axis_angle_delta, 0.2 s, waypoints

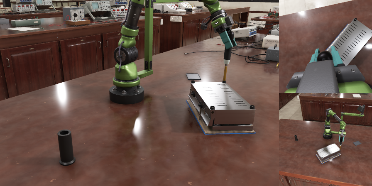R 394 247 270, 52 -1 -85, 0 -100 2, 39. Camera 789 -906 479, -58 74 -35, 79 62 0

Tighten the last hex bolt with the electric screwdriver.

position: -0.2 -0.1 -0.3; rotation: 0.75 0.66 -0.01 0.3; gripper: 2.9
